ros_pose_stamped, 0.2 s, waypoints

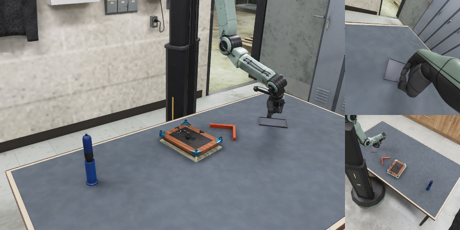R 435 -92 52, -6 -6 -100, 9 99 -6, 0, tips 22 48 129, 25 63 131, 9 53 83, -14 49 74. Base. Camera 637 -1735 836, -38 81 -44, 90 43 1
pose: {position: {x: 0.4350, y: -0.0922, z: 0.0520}, orientation: {x: -0.044, y: -0.998, z: 0.030, w: 0.028}}
gripper: {position: 0.0000}
thumb: {thumb_x: 0.0223, thumb_y: 0.0480, thumb_z: 0.1287}
index: {index_x: 0.0250, index_y: 0.0635, index_z: 0.1305}
middle: {middle_x: 0.0086, middle_y: 0.0527, middle_z: 0.0832}
ring: {ring_x: -0.0137, ring_y: 0.0491, ring_z: 0.0741}
base: {forward: 0.0000, left: 0.0000, turn_left: 0.000}

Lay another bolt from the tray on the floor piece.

pose: {position: {x: 0.4211, y: -0.1051, z: 0.0592}, orientation: {x: -0.117, y: -0.992, z: 0.025, w: 0.031}}
thumb: {thumb_x: 0.0224, thumb_y: 0.0495, thumb_z: 0.1277}
index: {index_x: 0.0249, index_y: 0.0619, index_z: 0.1297}
middle: {middle_x: 0.0076, middle_y: 0.0527, middle_z: 0.0841}
ring: {ring_x: -0.0137, ring_y: 0.0488, ring_z: 0.0744}
base: {forward: 0.0001, left: 0.0000, turn_left: 0.000}
